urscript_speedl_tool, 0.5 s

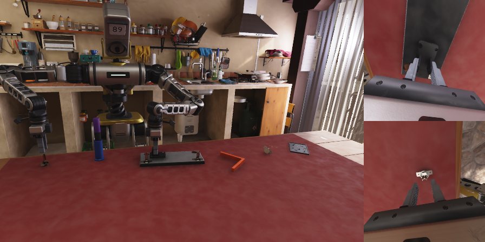R -612 430 935, 1 100 0, -29 0 96, 32. L -115 456 1008, 1 100 0, 15 0 -99, 30. Base. Camera 1274, 1 29 96, 100 -3 0

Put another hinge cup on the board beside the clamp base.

speedl(in_tool([0.000, 0.000, 0.000, 0.00, 0.00, 0.00]), a=5) # right
rq_move(180) # right
speedl(in_tool([0.003, -0.001, 0.011, 0.01, -0.01, 0.00]), a=5) # left
rq_move(208) # left
set_base([0.000, 0.000, 0.000])
